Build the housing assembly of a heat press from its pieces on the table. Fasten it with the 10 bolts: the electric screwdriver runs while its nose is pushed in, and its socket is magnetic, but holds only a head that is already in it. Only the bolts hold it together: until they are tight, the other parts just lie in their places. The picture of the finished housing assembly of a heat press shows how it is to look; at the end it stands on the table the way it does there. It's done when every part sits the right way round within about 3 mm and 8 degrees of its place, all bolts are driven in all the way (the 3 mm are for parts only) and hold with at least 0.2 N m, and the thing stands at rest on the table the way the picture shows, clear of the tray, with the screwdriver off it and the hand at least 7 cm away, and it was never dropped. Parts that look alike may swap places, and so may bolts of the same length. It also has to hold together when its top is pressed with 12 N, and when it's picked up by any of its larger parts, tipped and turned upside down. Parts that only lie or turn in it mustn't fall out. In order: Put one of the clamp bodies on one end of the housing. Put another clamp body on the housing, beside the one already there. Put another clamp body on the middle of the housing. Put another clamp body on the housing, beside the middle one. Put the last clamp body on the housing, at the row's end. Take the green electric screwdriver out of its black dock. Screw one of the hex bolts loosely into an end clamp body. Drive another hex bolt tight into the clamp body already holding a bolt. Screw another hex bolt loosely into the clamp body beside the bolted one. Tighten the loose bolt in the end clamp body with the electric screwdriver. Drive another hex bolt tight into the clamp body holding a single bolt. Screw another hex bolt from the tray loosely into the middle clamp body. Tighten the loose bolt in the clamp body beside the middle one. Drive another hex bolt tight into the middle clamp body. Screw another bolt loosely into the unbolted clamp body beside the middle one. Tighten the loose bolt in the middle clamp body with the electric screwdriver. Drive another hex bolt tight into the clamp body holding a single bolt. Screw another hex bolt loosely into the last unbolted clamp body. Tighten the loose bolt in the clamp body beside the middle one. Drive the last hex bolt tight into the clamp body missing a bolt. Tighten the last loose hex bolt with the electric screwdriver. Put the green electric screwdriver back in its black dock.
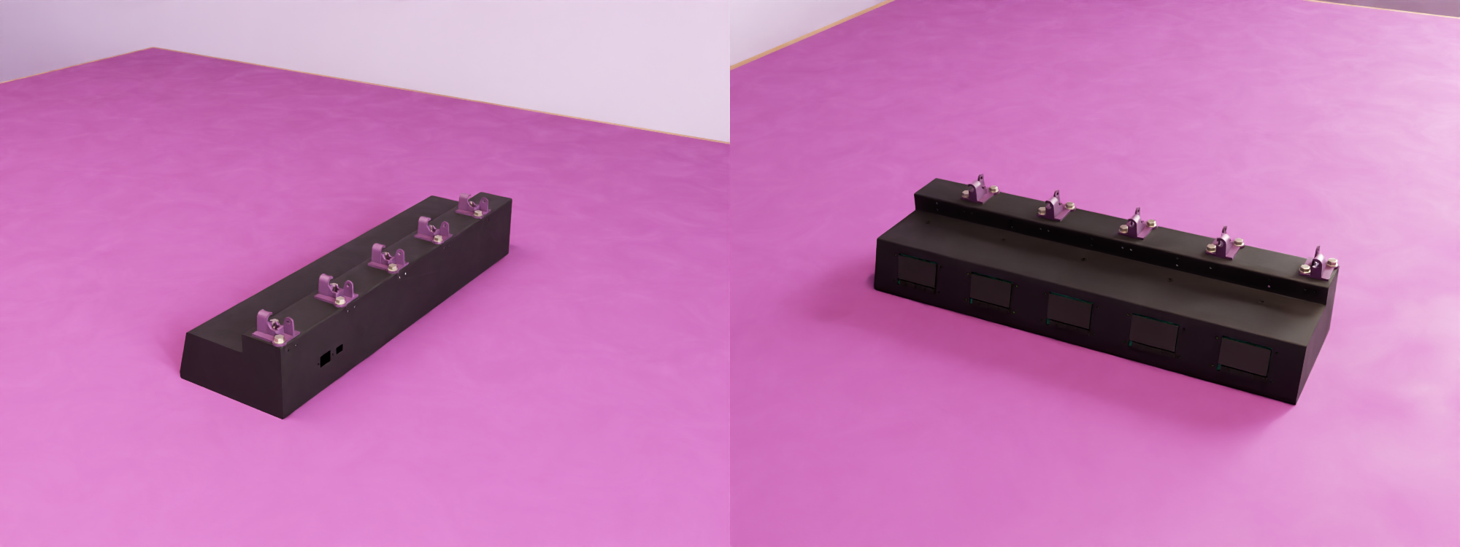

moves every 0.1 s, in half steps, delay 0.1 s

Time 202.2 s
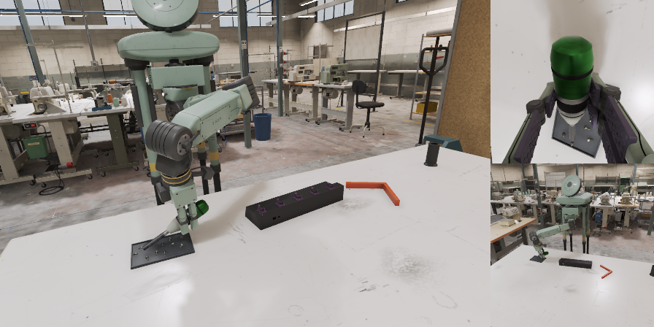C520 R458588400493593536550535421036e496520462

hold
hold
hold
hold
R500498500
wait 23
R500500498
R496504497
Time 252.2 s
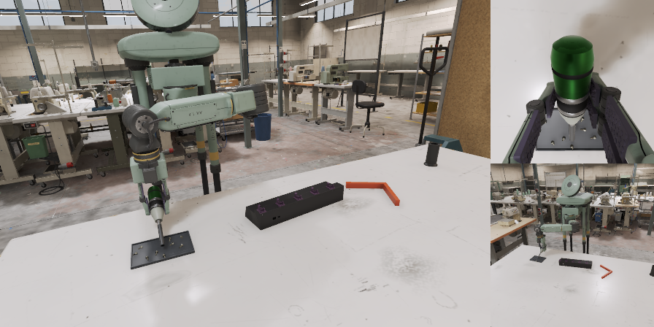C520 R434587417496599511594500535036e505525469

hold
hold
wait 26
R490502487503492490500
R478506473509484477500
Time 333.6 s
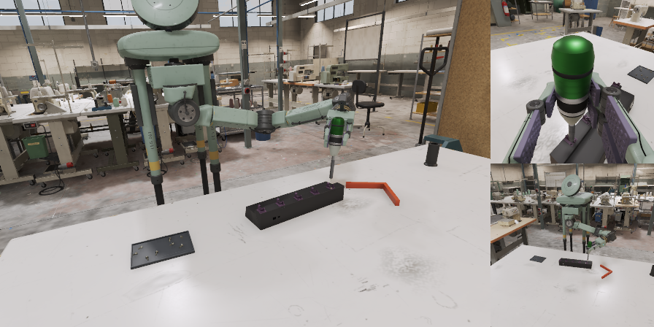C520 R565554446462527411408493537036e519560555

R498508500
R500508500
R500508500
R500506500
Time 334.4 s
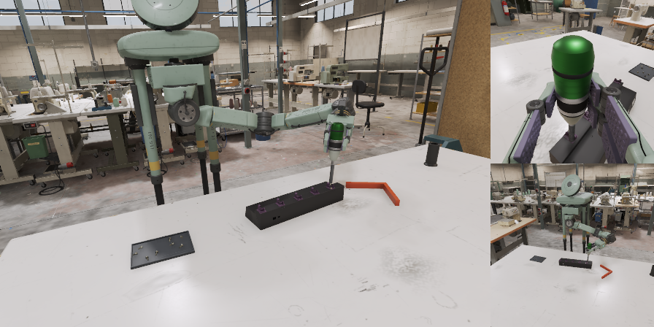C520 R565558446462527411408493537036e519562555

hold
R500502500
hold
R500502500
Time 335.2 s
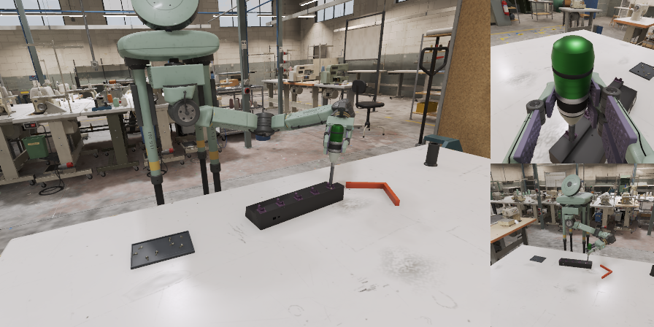C520 R565559446462527411408493537036e518563555

hold
hold
hold
R500502500
R500498500
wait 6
R500500500
hold
R500502500
R500504500
R500506500
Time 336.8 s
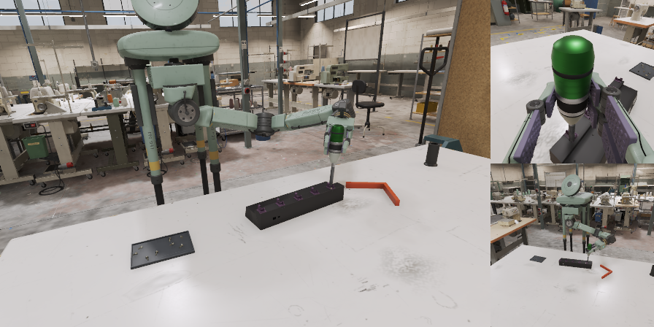C520 R565559446462526411408493537036e518563555

hold
R500508500
hold
R500508498
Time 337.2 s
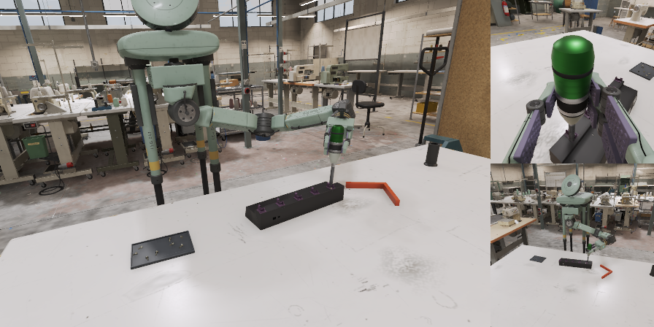C520 R565560446462526411408493537036e518564555

R500508498
hold
hold
hold
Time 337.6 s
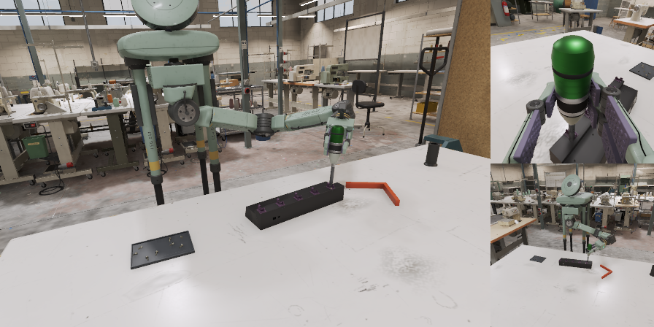C520 R565560446462526411407493537036e518564555

hold
hold
R500508500
hold
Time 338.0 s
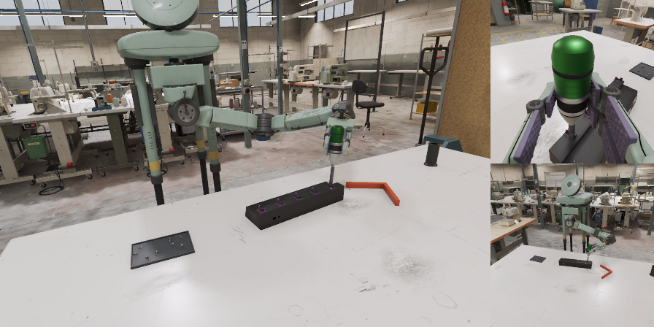C520 R565560446462526411408493537036e518564555

hold
hold
R500508498
hold
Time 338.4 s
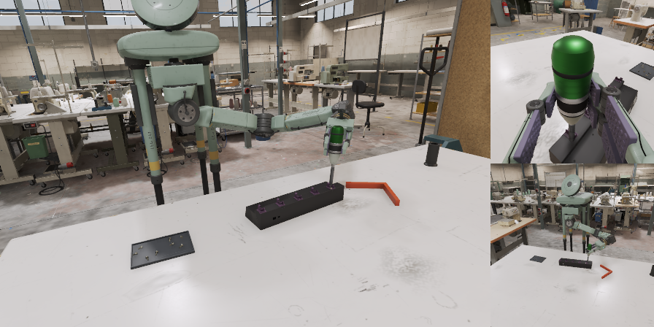C520 R565560446462526411408493537036e518564555

hold
R500508500
hold
hold
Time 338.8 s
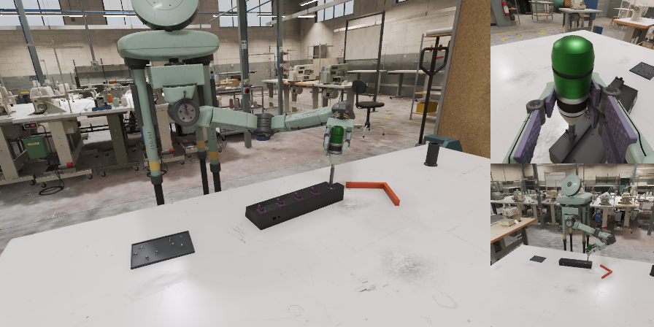C520 R565560446462526411407493537036e518564555

hold
hold
hold
hold
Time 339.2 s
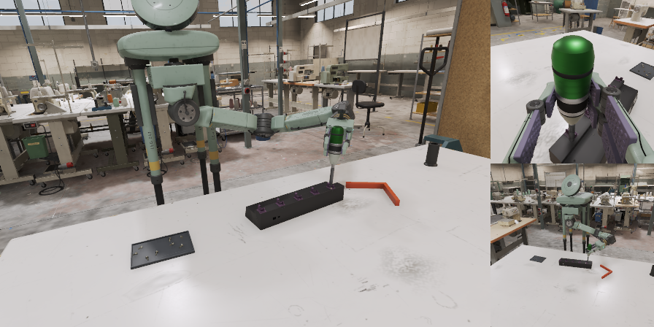C520 R565561446462526411407493537036e518564555

hold
hold
R502508500
hold
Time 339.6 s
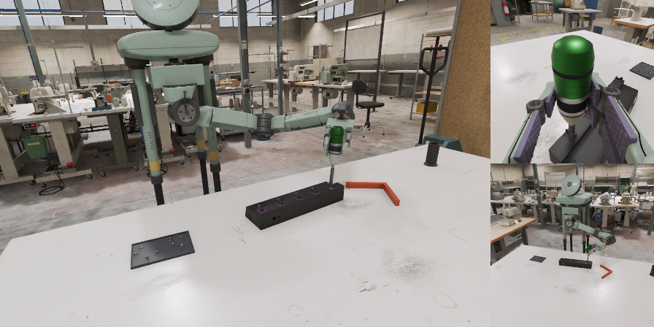C520 R565561446462526411407493537036e518564555

hold
R500506500500502498500
hold
hold
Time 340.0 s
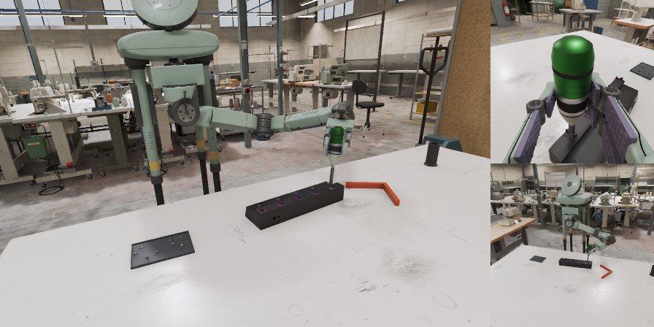C520 R565561446462525411408493537036e518565555

hold
R500504498
R500500498
R500498500
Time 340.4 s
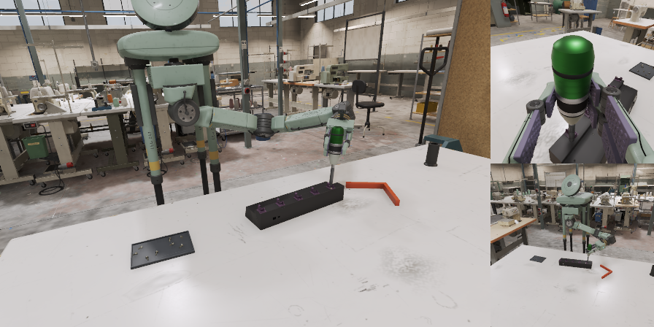C520 R565561446462525411408493538036e518564555

hold
hold
hold
hold
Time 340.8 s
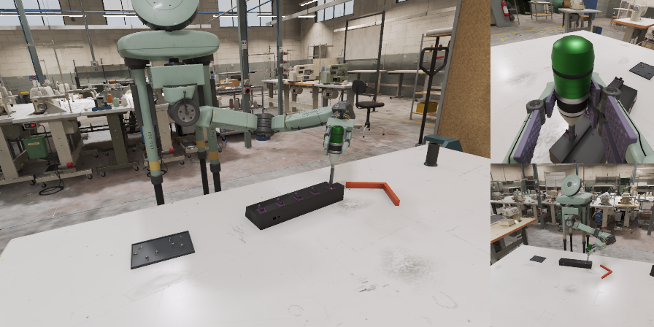C520 R565560446462526411408493538036e518564555

hold
hold
hold
hold
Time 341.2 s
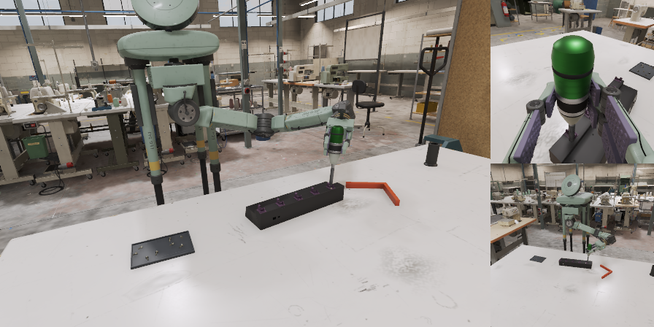C520 R565560446462526411408493538036e518564555

hold
hold
hold
hold
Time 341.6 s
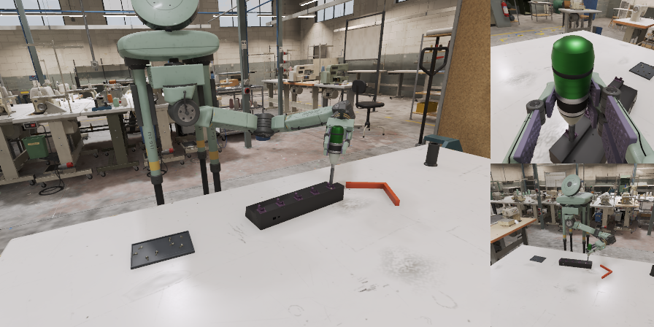C520 R565560446462526411408493538036e518564555

hold
hold
hold
hold
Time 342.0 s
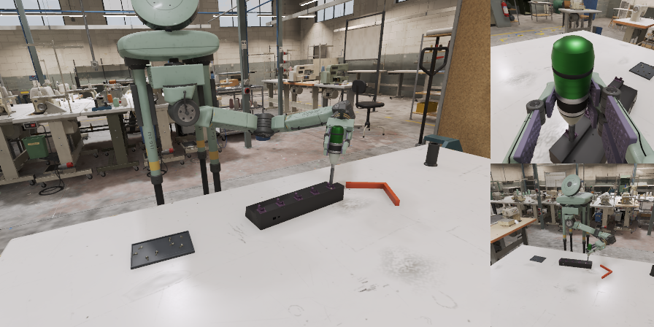C520 R565560446462526411408493538036e518564555

hold
hold
hold
hold
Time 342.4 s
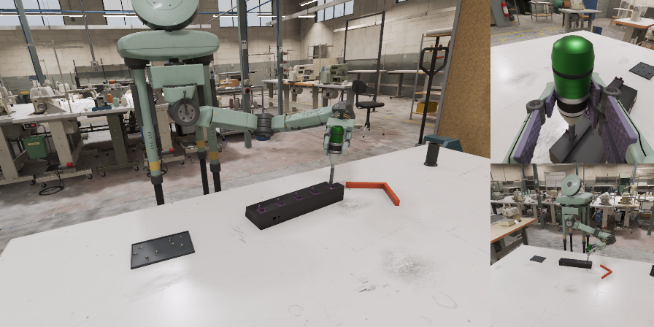C520 R565560446462526411408493538036e518564555

hold
hold
hold
hold
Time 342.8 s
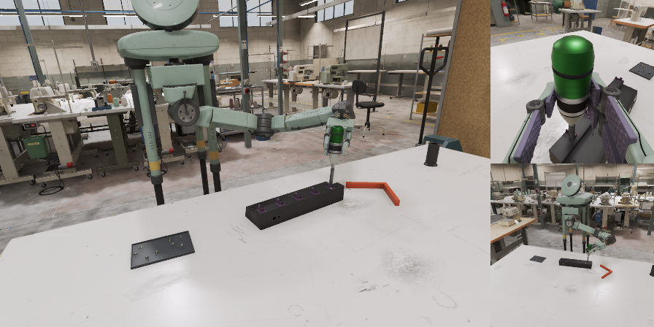C520 R565560446462526411408493538036e518564555

hold
hold
hold
hold
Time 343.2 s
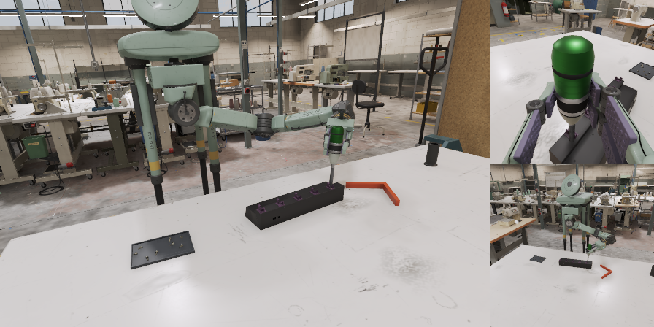C520 R565560446462526411408493538036e518564555

hold
hold
hold
hold
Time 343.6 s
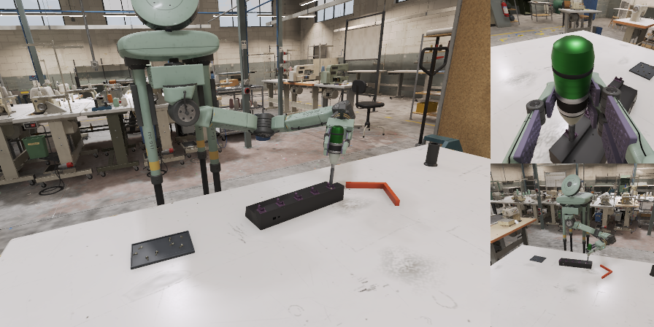C520 R565560446462526411408493538036e518564555

hold
hold
hold
hold
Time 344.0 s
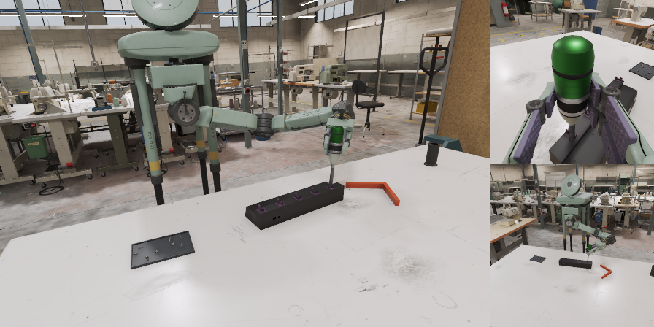C520 R565560446462526411408493538036e518564555

hold
hold
hold
hold
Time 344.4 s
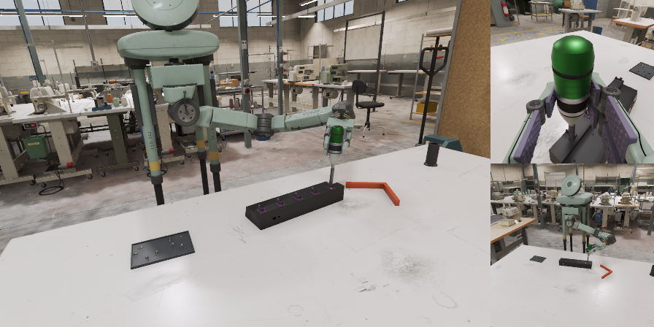C520 R565560446462526411408493538036e518564555

hold
hold
hold
hold
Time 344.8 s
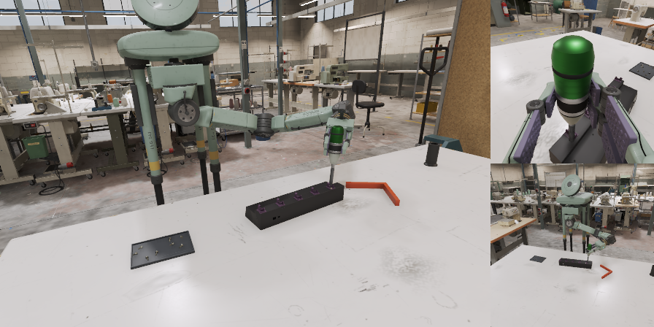C520 R565560446462526411408493538036e518564555

R510502499501500510500
R524502499501500522500
R530504500502500528500
R530506500502500528500
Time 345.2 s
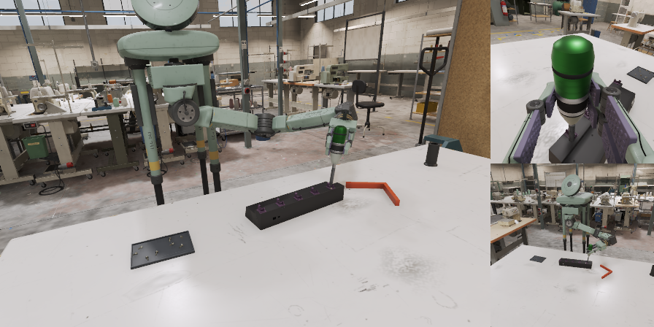C520 R567560446460523411409486538036e519564552

R528506500501498526500
R524506499501498522500
R520502499500500516500
R514496500502500512500
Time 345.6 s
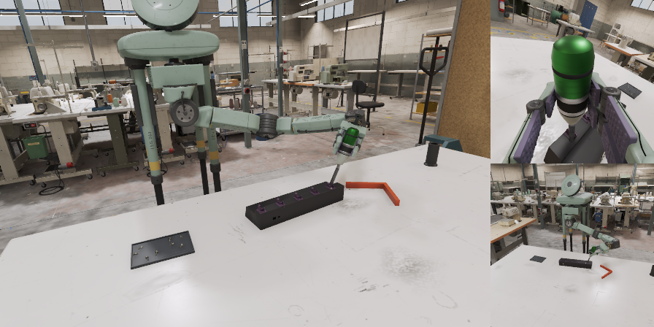C520 R573562446456514411413468538036e522563544

R512488500501498506500
R508482501499498504500
R497474494
R482466484
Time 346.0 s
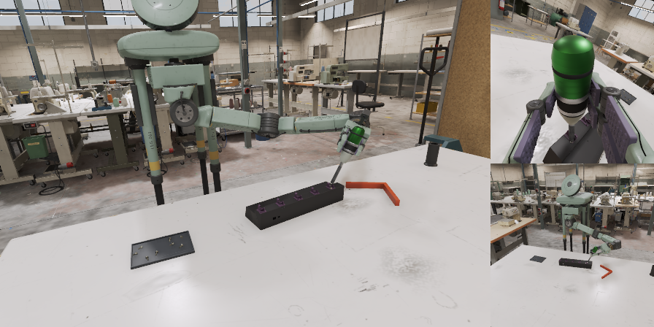C520 R576560446455511411416462538036e523561541

R460464471503506492500
R438470459505512479500
R423478451508518469500
R417484452510522465500
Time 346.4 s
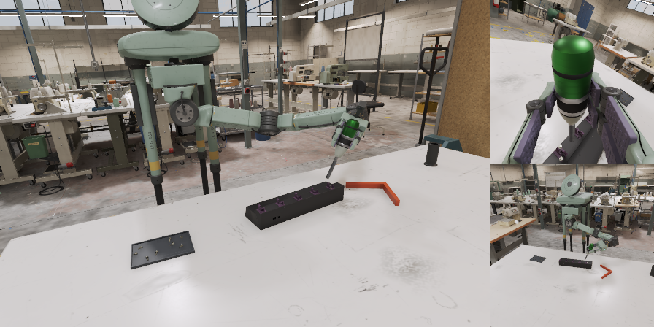C520 R568554440453517414415467540036e523559543

R413488453510526465500e509462489
R412494455510526465500
R410496457510528465500
R408498459510528465500
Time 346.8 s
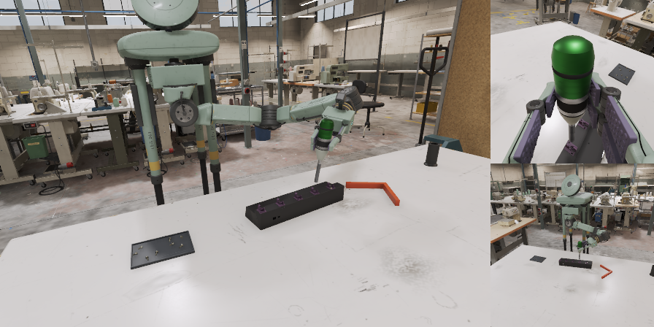C520 R549551429445537425417487554036e524552541

R407500464508528465500
R407504467508530467500
R405506470508532467500
R406508476508532467500e503454463
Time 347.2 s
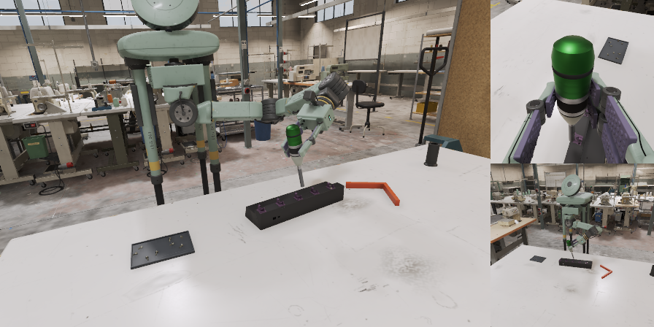C520 R528552421443557441430504571036e526544535

R405508480510534468500
R405510480510534468500
R403516480508536469500
R399514481508538469500
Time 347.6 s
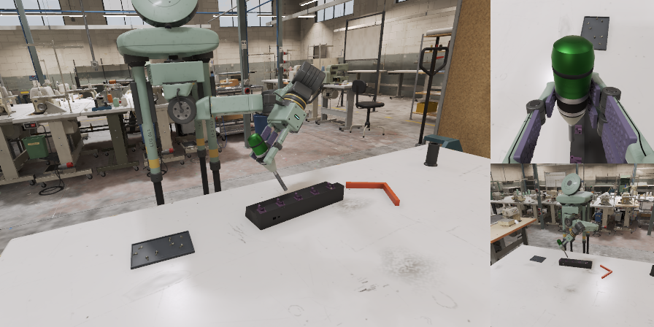C520 R507555415447575460452513587036e527535526

R397514485510540470500
R400514489510540470500
R400516491510542470500
R400518493510544470500e469458417
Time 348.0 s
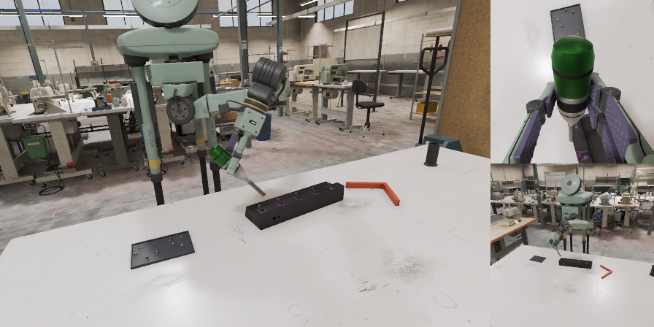C520 R485558412458588480484514598036e525526511

R404520494511544472500
R404520494513546474500
R405520498513548474500
R409522499513548476500
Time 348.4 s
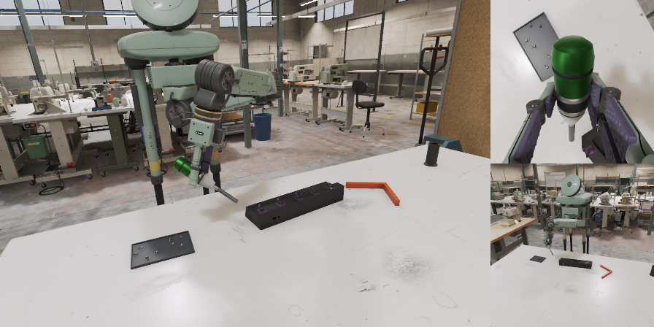C520 R463563410475597501521505598036e516518491

R409522501515550478500
R404526502517552478500
R405528502517552478500
R405528502517554478500
